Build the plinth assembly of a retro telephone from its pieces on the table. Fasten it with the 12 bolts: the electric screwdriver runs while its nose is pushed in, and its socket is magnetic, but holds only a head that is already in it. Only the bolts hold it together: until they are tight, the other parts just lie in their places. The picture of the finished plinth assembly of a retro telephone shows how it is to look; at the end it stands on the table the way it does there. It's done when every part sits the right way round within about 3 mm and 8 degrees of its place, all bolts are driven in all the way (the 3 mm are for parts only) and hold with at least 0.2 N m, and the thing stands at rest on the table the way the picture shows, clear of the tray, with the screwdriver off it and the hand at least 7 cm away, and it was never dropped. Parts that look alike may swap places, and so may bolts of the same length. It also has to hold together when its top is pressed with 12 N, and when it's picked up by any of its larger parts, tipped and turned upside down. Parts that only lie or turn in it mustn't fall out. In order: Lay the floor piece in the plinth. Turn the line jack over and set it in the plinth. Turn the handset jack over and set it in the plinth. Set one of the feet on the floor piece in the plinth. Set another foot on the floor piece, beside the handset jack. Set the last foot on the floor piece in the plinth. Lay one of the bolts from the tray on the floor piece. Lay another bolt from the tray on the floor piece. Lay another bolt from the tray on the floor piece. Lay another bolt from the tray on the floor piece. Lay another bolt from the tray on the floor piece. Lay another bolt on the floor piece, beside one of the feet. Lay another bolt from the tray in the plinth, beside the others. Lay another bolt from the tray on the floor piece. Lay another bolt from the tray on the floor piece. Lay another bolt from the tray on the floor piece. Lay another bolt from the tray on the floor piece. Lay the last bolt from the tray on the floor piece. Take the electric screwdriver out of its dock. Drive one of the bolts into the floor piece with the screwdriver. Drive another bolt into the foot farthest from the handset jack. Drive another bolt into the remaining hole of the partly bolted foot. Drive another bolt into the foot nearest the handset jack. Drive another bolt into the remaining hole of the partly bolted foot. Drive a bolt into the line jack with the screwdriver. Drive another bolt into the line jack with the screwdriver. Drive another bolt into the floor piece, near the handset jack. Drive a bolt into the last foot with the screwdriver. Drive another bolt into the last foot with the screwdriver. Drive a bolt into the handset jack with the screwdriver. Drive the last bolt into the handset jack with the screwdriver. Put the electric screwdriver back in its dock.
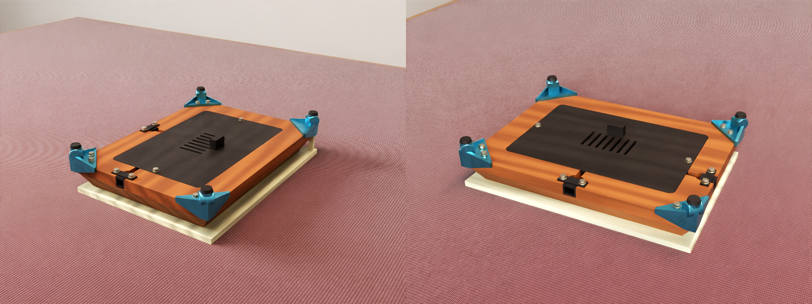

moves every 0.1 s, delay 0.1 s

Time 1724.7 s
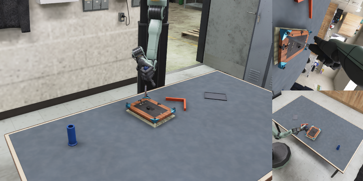C525 R512654618461535415591503459000t580615594i528540591m507536574r485536567e531674744

R500502501
R500502501
R499502500
R499503500r500504495
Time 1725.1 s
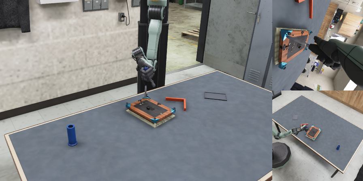C525 R512654618461535415591503459000t580615594i528540591m507536574r485536566e531674744

R500505500
R500506500
R500505500501500500500
R500505500
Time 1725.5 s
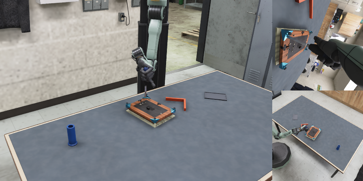C525 R511655618461536415591503459000t579615594i528540591m507536573r485536566e531674744

R500505500
hold
R500505500
hold
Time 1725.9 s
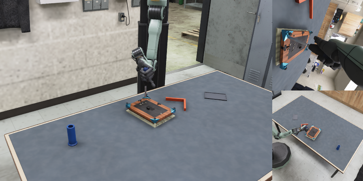C525 R511655618461536415591503459000t579615594i528540590m507536573r485536566e531674744

hold
hold
hold
hold
